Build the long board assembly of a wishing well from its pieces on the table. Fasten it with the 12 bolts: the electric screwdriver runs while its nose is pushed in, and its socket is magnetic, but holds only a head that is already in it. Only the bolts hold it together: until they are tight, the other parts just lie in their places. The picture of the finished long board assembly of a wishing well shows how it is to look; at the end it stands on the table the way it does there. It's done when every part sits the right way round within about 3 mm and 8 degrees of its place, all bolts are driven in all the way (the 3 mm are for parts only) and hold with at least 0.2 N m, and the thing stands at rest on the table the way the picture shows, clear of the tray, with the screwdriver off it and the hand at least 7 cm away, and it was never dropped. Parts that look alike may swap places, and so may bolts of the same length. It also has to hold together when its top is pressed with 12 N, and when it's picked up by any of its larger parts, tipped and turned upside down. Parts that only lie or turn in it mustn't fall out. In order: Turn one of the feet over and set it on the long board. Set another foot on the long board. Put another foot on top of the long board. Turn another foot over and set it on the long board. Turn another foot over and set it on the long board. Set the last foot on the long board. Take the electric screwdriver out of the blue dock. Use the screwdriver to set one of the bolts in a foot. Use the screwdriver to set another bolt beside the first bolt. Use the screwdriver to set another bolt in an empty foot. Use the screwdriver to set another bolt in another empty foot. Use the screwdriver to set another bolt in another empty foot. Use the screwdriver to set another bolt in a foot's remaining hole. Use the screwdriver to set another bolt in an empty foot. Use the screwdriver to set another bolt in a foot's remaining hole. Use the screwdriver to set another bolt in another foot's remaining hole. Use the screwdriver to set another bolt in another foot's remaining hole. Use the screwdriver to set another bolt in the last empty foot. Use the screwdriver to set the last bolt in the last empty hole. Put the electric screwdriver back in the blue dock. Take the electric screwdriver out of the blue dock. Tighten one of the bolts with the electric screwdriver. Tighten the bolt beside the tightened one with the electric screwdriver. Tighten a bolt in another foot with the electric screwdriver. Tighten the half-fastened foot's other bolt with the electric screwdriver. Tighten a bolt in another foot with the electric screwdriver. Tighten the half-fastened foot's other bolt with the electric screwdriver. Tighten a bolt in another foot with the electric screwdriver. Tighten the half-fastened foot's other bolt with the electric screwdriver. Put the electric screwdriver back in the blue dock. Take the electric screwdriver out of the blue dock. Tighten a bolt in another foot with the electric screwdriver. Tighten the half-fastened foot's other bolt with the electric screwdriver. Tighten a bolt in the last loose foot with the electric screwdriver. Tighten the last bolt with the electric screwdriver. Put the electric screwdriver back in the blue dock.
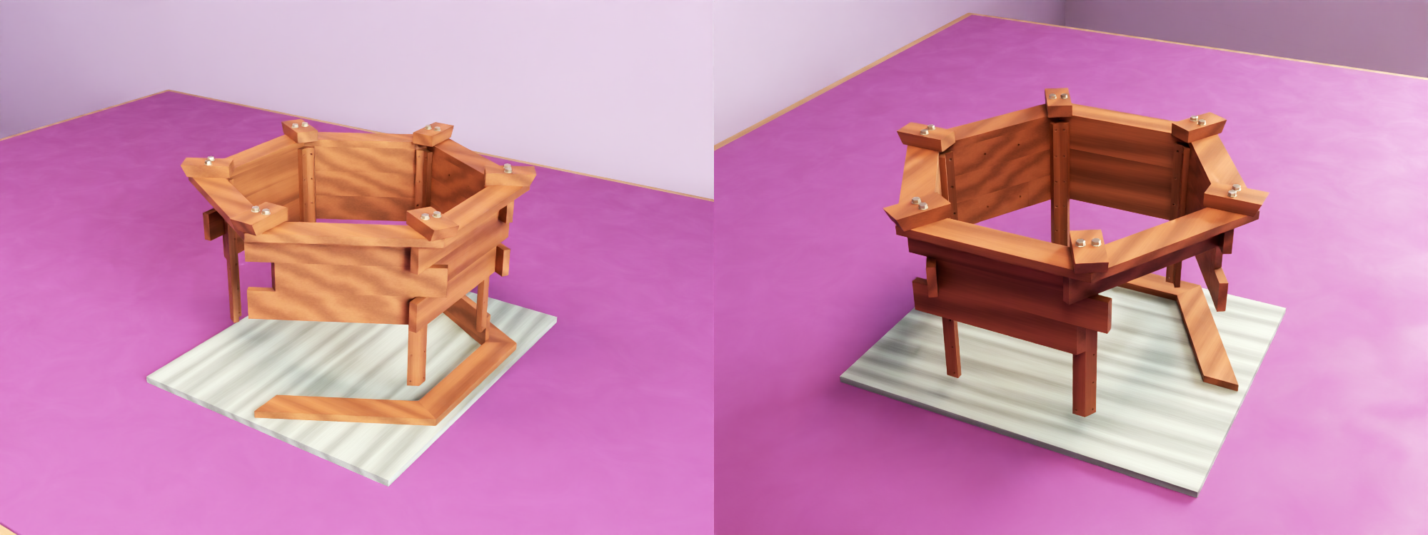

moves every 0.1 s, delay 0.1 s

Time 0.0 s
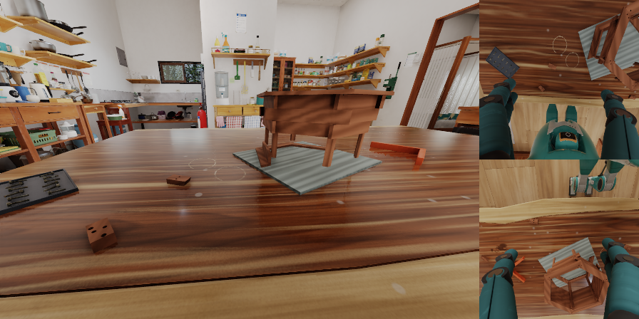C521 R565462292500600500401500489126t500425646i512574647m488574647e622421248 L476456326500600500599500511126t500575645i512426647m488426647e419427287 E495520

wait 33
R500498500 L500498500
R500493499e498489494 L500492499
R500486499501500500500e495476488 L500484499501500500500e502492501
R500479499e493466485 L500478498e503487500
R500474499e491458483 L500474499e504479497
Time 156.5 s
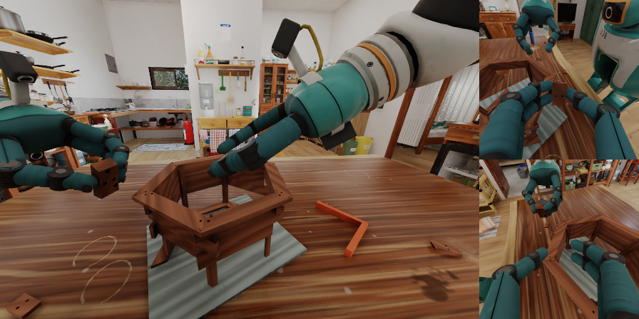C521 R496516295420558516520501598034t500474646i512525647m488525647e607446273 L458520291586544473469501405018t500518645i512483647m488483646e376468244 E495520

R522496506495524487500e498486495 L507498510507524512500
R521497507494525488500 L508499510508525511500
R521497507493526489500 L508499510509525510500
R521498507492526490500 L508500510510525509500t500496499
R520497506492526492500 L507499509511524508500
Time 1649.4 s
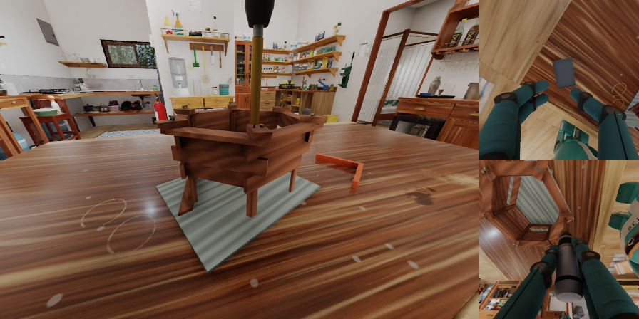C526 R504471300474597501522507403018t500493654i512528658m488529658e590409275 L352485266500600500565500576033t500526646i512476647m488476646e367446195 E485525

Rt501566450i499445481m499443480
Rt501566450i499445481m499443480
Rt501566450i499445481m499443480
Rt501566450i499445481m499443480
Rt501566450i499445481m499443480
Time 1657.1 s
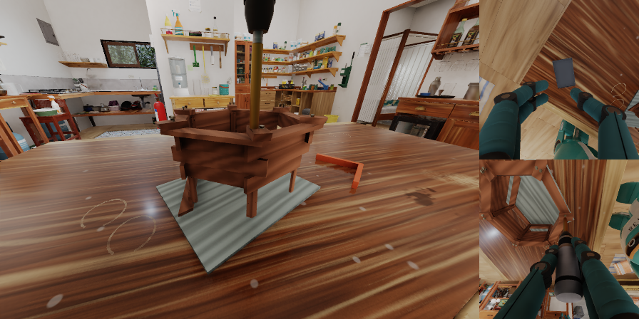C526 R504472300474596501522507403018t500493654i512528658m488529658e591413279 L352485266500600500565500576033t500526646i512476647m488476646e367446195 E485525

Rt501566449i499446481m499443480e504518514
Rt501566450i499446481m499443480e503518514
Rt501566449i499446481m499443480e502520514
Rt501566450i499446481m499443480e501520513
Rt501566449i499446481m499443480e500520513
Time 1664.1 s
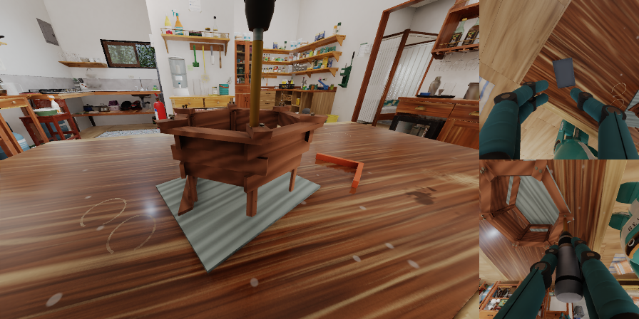C526 R504471300474596501522507403018t500493654i512528658m488529658e591438296 L352484266500600500565500576033t500526646i512476647m488476646e367446195 E485525

Rt502566449i498446481m498443480
Rt502566450i498446481m498443480
R500502500t502566449i498446481m498443480
R500491500t502566450i498446481m498443480
R499480500t502566449i498446481m498443480e497484495
R499470500t502566450i498446481m498443480e497476490
R500465500t502566449i498446481m498443480e497473488
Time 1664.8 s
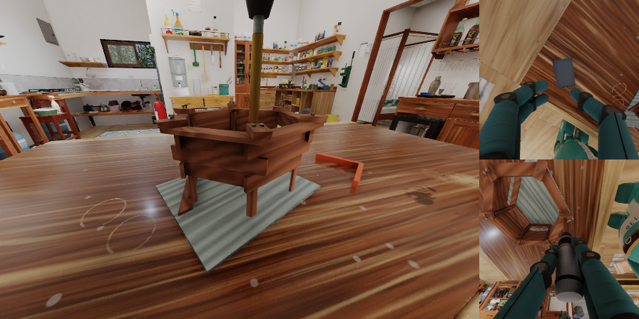C526 R504468300474597501522506403018t500493654i512528658m488529658e590436295 L352485265500600500565500576033t500526646i512476647m488476646e367447195 E485525

R502472500t502566450i498446481m498443480
R501472500t502566449i498446481m498443480e497484492
R501487500t502566450i498446481m498443480
R500496500t502566449i498446481m498443480
Rt502566450i498446481m498443480
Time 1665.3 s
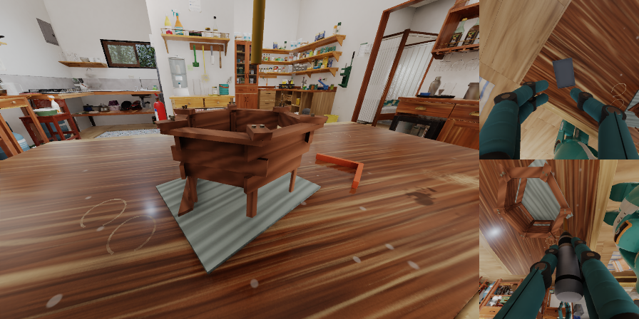C526 R505454300474597501522507403018t500493654i512528658m488529658e588426290 L352485266500600500565500576033t500526646i512476647m488476646e367446195 E485525

Rt502566449i498446481m498443480
Rt502566450i498446481m498443480
Rt502566449i498446481m498443480
Rt502566450i498446481m498443480
Rt502566449i498446481m498443480
Rt502566450i498446481m498443480
Rt502566449i498446481m498443480
Rt502566450i498446481m498443480
Rt502566449i498446481m498443480
Rt502566450i498446481m498443480
Rt502566449i498446481m498443480
Rt502566450i498446481m498443480
Rt502566449i498446481m498443480
Rt502566450i498446481m498443480
Rt502566449i498446481m498443480
Rt502566450i498446481m498443480
Rt502566449i498446481m498443480
Rt502566450i498446481m498443480
Rt502566449i498446481m498443480
Rt502566450i498446481m498443480
Rt502566449i498446481m498443480
Rt502566450i498446481m498443480
Rt502566449i498446481m498443480
Rt502566450i498446481m498443480
Rt502566449i498446481m498443480
Rt502566450i498446481m498443480
Rt502566449i498446481m498443480
Rt502566450i498446481m498443480
Rt502566449i498446481m498443480
Rt502566450i498446481m498443480
Rt502566449i498446481m498443480
Rt502566450i498446481m498443480
Rt502566449i498446481m498443480
Rt502566450i498446481m498443480
Rt502566449i498446481m498443480
Rt502566450i498446481m498443480
Rt502566449i498446481m498443480
Rt502566450i498446481m498443480
Rt502566449i498446481m498443480
Rt502566450i498446481m498443480
Rt502566449i498446481m498443480
Rt502566450i498446481m498443480
Rt502566449i498446481m498443480
Rt502566450i498446481m498443480
Rt502566449i498446481m498443480
Rt502566450i498446481m498443480
Rt502566449i498446481m498443480
Rt502566450i498446481m498443480
Rt502566449i498446481m498443480
Rt502566450i498446481m498443480
Rt502566449i498446481m498443480
Rt502566450i498446481m498443480
Rt502566449i498446481m498443480
Rt502566450i498446481m498443480
Rt502566449i498446481m498443480
Rt502566450i498446481m498443480
Rt502566449i498446481m498443480
Rt502566450i498446481m498443480
Rt502566449i498446481m498443480
Rt502566450i498446481m498443480
Rt502566449i498446481m498443480
Rt502566450i498446481m498443480
Rt502566449i498446481m498443480
Rt502566450i498446481m498443480
Rt502566449i498446481m498443480
Rt502566450i498446481m498443480
Rt502566449i498446481m498443480
Rt502566450i498446481m498443480
Rt502566449i498446481m498443480
Rt502566450i498446481m498443480
Rt502566449i498446481m498443480
Rt502566450i498446481m498443480
Rt502566449i498446481m498443480
Rt502566450i498446481m498443480
Rt502566449i498446481m498443480
Rt502566450i498446481m498443480
Rt502566449i498446481m498443480
Rt502566450i498446481m498443480
Rt502566449i498446481m498443480
Rt502566450i498446481m498443480
Rt502566449i498446481m498443480
Rt502566450i498446481m498443480
Rt502566449i498446481m498443480
Rt502566450i498446481m498443480
Rt502566449i498446481m498443480
Rt502566450i498446481m498443480
Rt502566449i498446481m498443480
Rt502566450i498446481m498443480
Rt502566449i498446481m498443480
Rt502566450i498446481m498443480
Rt502566449i498446481m498443480
Rt502566450i498446481m498443480
Rt502566449i498446481m498443480
Rt502566450i498446481m498443480
Rt502566449i498446481m498443480
Rt502566450i498446481m498443480
Rt502566449i498446481m498443480
Rt502566450i498446481m498443480
Rt502566449i498446481m498443480
Rt502566450i498446481m498443480
Rt502566449i498446481m498443480
Rt502566450i498446481m498443480
Rt502566449i498446481m498443480
Rt502566450i498446481m498443480
Rt502566449i498446481m498443480
Rt502566450i498446481m498443480
Rt502566449i498446481m498443480
Rt502566450i498446481m498443480
Rt502566449i498446481m498443480
Rt502566450i498446481m498443480
Rt502566449i498446481m498443480
Rt502566450i498446481m498443480
Rt502566449i498446481m498443480
Rt502566450i498446481m498443480
Rt502566449i498446481m498443480
Rt502566450i498446481m498443480
Rt502566449i498446481m498443480
Rt502566450i498446481m498443480
Rt502566449i498446481m498443480
Rt502566450i498446481m498443480
Rt502566449i498446481m498443480
Rt502566450i498446481m498443480
Rt502566449i498446481m498443480
Rt502566450i498446481m498443480
Rt502566449i498446481m498443480
Rt502566450i498446481m498443480
Rt502566449i498446481m498443480
Rt502566450i498446481m498443480
Rt502566449i498446481m498443480
Rt502566450i498446481m498443480
Rt502566449i498446481m498443480
Rt502566450i498446481m498443480
Rt502566449i498446481m498443480
Rt502566450i498446481m498443480
Rt502566449i498446481m498443480
Rt502566450i498446481m498443480
Rt502566449i498446481m498443480
Rt502566450i498446481m498443480
Rt502566449i498446481m498443480
Rt502566450i498446481m498443480
Rt502566449i498446481m498443480
Rt502566450i498446481m498443480
Rt502566449i498446481m498443480
Rt502566450i498446481m498443480
Rt502566449i498446481m498443480
Rt502566450i498446481m498443480
Rt502566449i498446481m498443480
Rt502566450i498446481m498443480
Rt502566449i498446481m498443480
Rt502566450i498446481m498443480
Rt502566449i498446481m498443480
Rt502566450i498446481m498443480
Rt502566449i498446481m498443480
Rt502566450i498446481m498443480
Rt502566449i498446481m498443480
Rt502566450i498446481m498443480
Rt502566449i498446481m498443480
Rt502566450i498446481m498443480
Rt502566449i498446481m498443480
Rt502566450i498446481m498443480
Rt502566449i498446481m498443480
Rt502566450i498446481m498443480
Rt502566449i498446481m498443480
Rt502566450i498446481m498443480
Rt502566449i498446481m498443480
Rt502566450i498446481m498443480
Rt502566449i498446481m498443480
Rt502566450i498446481m498443480
Rt502566449i498446481m498443480
Rt502566450i498446481m498443480
Rt502566449i498446481m498443480
Rt502566450i498446481m498443480
Rt502566449i498446481m498443480
Rt502566450i498446481m498443480
Rt502566449i498446481m498443480
Rt502566450i498446481m498443480
Rt502566449i498446481m498443480
Rt502566450i498446481m498443480
Rt502566449i498446481m498443480
Rt502566450i498446481m498443480
Rt502566449i498446481m498443480
Rt502566450i498446481m498443480
Rt502566449i498446481m498443480
Rt502566450i498446481m498443480
Rt502566449i498446481m498443480
Rt502566450i498446481m498443480
Rt502566449i498446481m498443480
Rt502566450i498446481m498443480
Rt502566449i498446481m498443480
Rt502566450i498446481m498443480
Rt502566449i498446481m498443480
Rt502566450i498446481m498443480
Rt502566449i498446481m498443480
Rt502566450i498446481m498443480
Rt502566449i498446481m498443480
Rt502566450i498446481m498443480
Rt502566449i498446481m498443480
Rt502566450i498446481m498443480
Rt502566449i498446481m498443480
Rt502566450i498446481m498443480
Rt502566449i498446481m498443480
Rt502566450i498446481m498443480
Rt502566449i498446481m498443480
Rt502566450i498446481m498443480
Rt502566449i498446481m498443480
Rt502566450i498446481m498443480
Rt502566449i498446481m498443480
Rt502566450i498446481m498443480
Rt502566449i498446481m498443480
Rt502566450i498446481m498443480
Rt502566449i498446481m498443480
Rt502566450i498446481m498443480
Rt502566449i498446481m498443480
Rt502566450i498446481m498443480
Rt502566449i498446481m498443480
Rt502566450i498446481m498443480
Rt502566449i498446481m498443480
Rt502566450i498446481m498443480
Rt502566449i498446481m498443480
Rt502566450i498446481m498443480
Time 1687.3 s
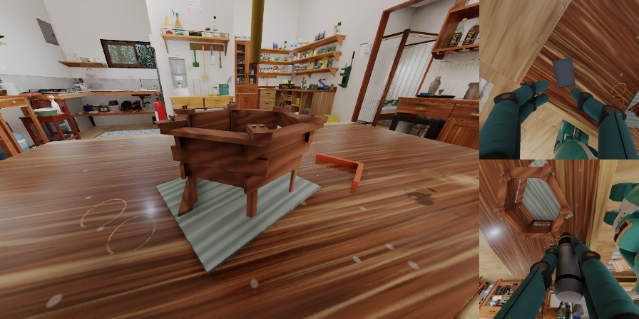C526 R504454300474597501522507403018t500493654i512528658m488529658e588426290 L352485266500600500565500576033t500526646i512476647m488476646e367446195 E485525

Rt502566449i498446481m498443480
Rt502566450i498446481m498443480
Rt502566449i498446481m498443480
Rt502566450i498446481m498443480
Rt502566449i498446481m498443480
Rt502566450i498446481m498443480
Rt502566449i498446481m498443480
Rt502566450i498446481m498443480
Rt502566449i498446481m498443480
Rt502566450i498446481m498443480
Rt502566449i498446481m498443480
Rt502566450i498446481m498443480
Rt502566449i498446481m498443480
Rt502566450i498446481m498443480
Rt502566449i498446481m498443480
Rt502566450i498446481m498443480
Rt502566449i498446481m498443480
Rt502566450i498446481m498443480
Rt502566449i498446481m498443480
Rt502566450i498446481m498443480
Rt502566449i498446481m498443480
Rt502566450i498446481m498443480
Rt502566449i498446481m498443480
Rt502566450i498446481m498443480
Rt502566449i498446481m498443480
Rt502566450i498446481m498443480
Rt502566449i498446481m498443480
Rt502566450i498446481m498443480 B500500501
Rt502566449i498446481m498443480 B500503508
Rt502566450i498446481m498443480 B499509520
Rt502566449i498446481m498443480 B498516535
Rt502566450i498446481m498443480 B497521548
Rt502566449i498446481m498443480 B496526559
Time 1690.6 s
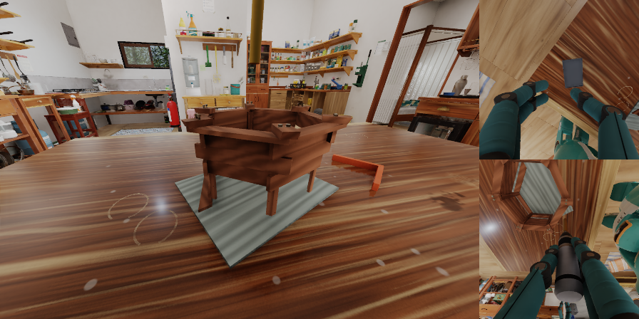C526 R505454300474596501522507403018t500493654i512528658m488529658e591426289 L352485265500600500565500576033t500526646i512476647m488476646e367446198 E485525

Rt502566450i498446481m498443480 B495529567
Rt502566449i498446481m498443480 B495531572
Rt502566450i498446481m498443480 B495531574
Rt502566449i498446481m498443480 B495530570
Rt502566450i498446481m498443480 B496528565
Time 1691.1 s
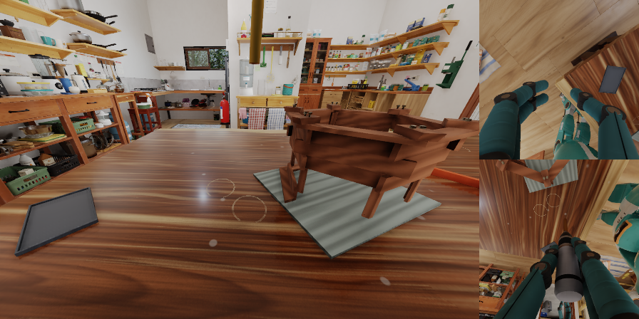C526 R504454300474597501522507403018t500493654i512527658m488529658e593426289 L352485266501600500565500576033t500526646i512476647m488476646e368446199 E485525

Rt502566449i498446481m498443480 B496525558
Rt502566450i498446481m498443480 B497520548
Rt502566449i498446481m498443480 B498515536
Rt502566450i498446481m498443480 B499509521
Rt502566449i498446481m498443480
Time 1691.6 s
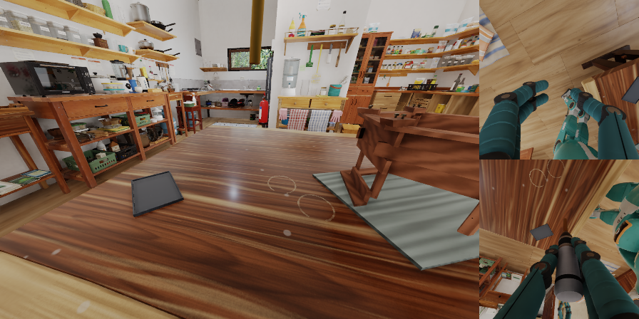C526 R504454300474597501522507403018t500493654i512527658m488529658e590426290 L352485266501600500565499576033t500526646i512476647m488476646e368446196 E485525

Rt502566450i498446481m498443480
Rt502566449i498446481m498443480
Rt502566450i498446481m498443480
Rt502566449i498446481m498443480
R499499499t502566450i498446481m498443480
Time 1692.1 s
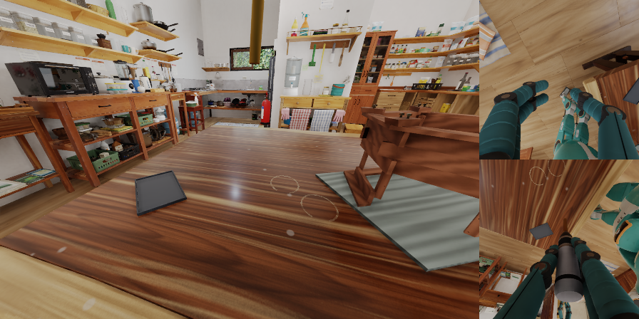C526 R504454300474597501522507403018t500493654i512527658m488529658e588426290 L352485266500600500565500576033t500526646i512476647m488476646e367446195 E485525

Rt502566449i498446481m498443480
Rt502566450i498446481m498443480
Rt502566449i498446481m498443480
Rt502566450i498446481m498443480
Rt502566449i498446481m498443480
Rt502566450i498446481m498443480
Rt502566449i498446481m498443480
Rt502566450i498446481m498443480
Rt502566449i498446481m498443480
Rt502566450i498446481m498443480
Rt502566449i498446481m498443480
Rt502566450i498446481m498443480
Rt502566449i498446481m498443480
Rt502566450i498446481m498443480
Rt502566449i498446481m498443480
Rt502566450i498446481m498443480
Rt502566449i498446481m498443480
Rt502566450i498446481m498443480
Rt502566449i498446481m498443480
Rt502566450i498446481m498443480
Rt502566449i498446481m498443480
Rt502566450i498446481m498443480
Rt502566449i498446481m498443480
Rt502566450i498446481m498443480
Rt502566449i498446481m498443480 E498500
Rt502566450i498446481m498443480 E482500
Rt502566449i498446481m498443480 E453500
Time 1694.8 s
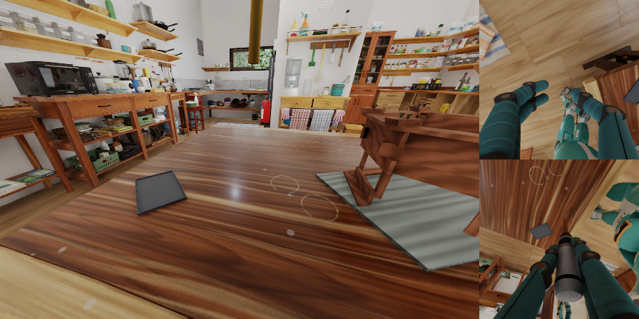C526 R504454300474597501522507403018t500493654i512527658m488529658e588426291 L352485265500600500565500576033t500526646i512476647m488476646e367446194 E485525

Rt502566450i498446481m498443480 E422500
Rt502566449i498446481m498443480 E405500
Rt502566450i498446481m498443480 E408500
Rt502566449i498446481m498443480 E433500
Rt502566450i498446481m498443480
